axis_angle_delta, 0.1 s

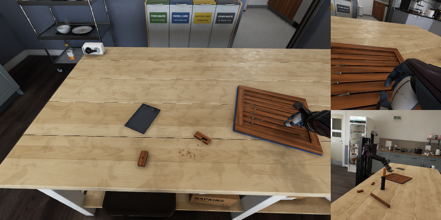R 629 -318 823, 28 34 -90, 80 -60 2, 4, tips 14 27 90, 15 52 92, 5 37 62, -8 34 55, -18 32 50. Base. Head 16 47. Camera 128 20 1301, 65 19 -73, 28 -96 0

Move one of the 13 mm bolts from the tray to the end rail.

position: 0.0 0.0 0.0; thumb: 0.0 0.0 0.0; index: 0.0 0.0 0.0; middle: 0.0 0.0 0.0; ring: 0.0 0.0 0.0; little: 0.0 0.0 0.0
base: 0.0 0.1 0.1
